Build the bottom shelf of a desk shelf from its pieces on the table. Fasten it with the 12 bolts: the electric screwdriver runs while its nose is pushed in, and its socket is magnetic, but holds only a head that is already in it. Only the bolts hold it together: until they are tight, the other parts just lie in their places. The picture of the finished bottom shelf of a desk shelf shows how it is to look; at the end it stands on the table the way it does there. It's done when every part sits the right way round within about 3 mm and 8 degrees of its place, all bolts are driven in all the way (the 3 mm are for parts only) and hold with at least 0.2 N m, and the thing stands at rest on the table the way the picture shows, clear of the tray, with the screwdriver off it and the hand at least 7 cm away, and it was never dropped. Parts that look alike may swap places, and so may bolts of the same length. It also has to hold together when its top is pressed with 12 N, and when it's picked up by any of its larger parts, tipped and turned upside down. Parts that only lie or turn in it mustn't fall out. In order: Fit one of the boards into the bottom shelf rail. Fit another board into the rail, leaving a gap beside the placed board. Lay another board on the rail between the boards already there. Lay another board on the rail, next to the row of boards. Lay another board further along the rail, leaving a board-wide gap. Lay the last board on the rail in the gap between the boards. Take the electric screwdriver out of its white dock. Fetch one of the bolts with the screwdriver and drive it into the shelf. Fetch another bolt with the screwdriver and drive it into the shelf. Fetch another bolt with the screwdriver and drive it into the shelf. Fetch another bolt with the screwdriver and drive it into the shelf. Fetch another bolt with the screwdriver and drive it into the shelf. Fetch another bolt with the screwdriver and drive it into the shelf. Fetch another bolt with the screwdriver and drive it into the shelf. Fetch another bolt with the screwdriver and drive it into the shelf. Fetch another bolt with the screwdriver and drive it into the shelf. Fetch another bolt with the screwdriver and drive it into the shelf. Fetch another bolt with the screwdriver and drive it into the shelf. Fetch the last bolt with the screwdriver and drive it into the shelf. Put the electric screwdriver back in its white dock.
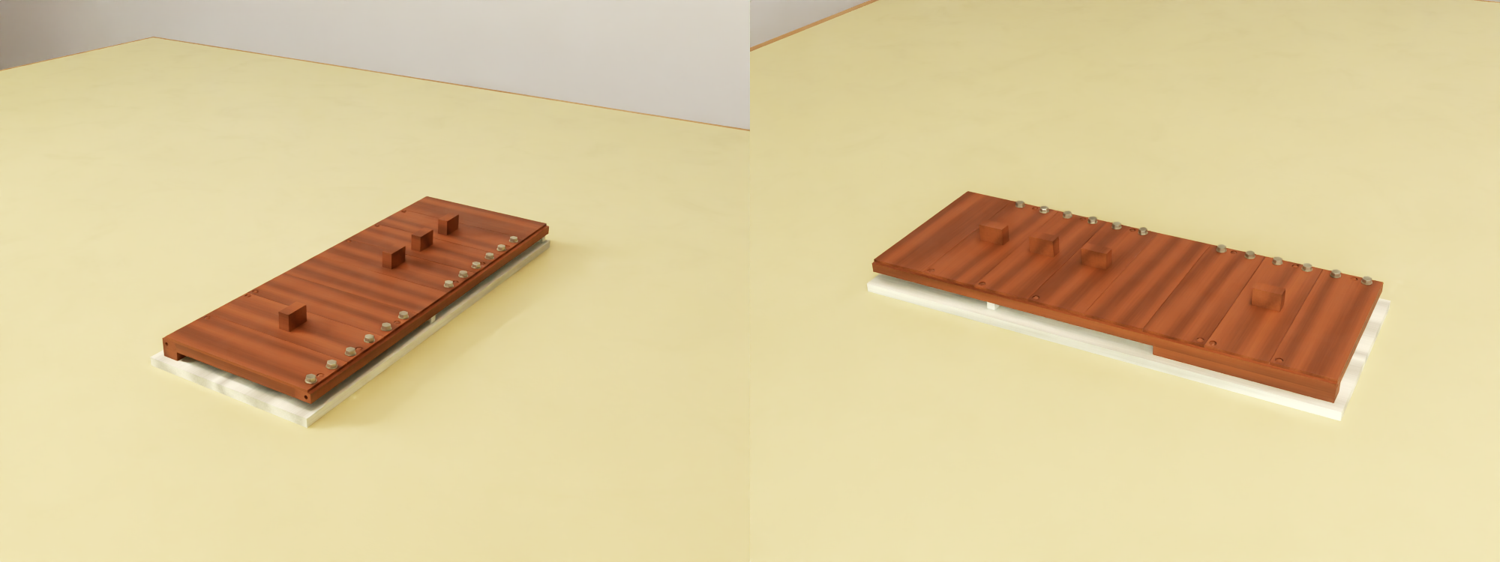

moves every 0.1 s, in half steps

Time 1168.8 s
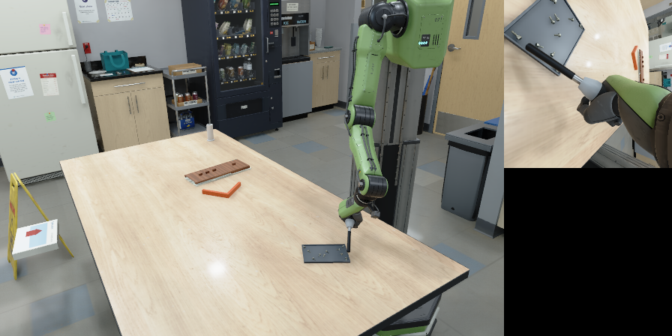C523 R584679544540582541410526536000t535563603i520537569m506536568r490533563e591594580

hold
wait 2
R498496501498500501500
hold
R498498501
